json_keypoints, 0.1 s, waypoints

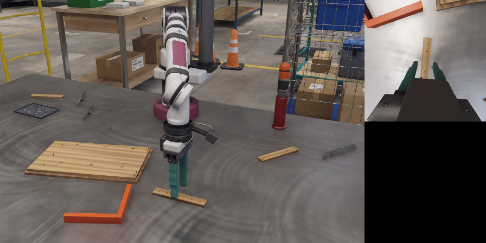R 483 244 794, 0 0 -100, -100 -2 0, 40. Camera 1176 582 1318, -82 -39 -41, -42 91 -1
{"arm": {"points": [482.7, 243.7, 914.5, 512.9, 244.2, 794.5, 452.7, 243.0, 794.4]}}

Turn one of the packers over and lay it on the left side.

{"arm": {"points": [482.7, 243.7, 907.8, 512.9, 244.2, 787.9, 452.7, 242.9, 787.8]}}
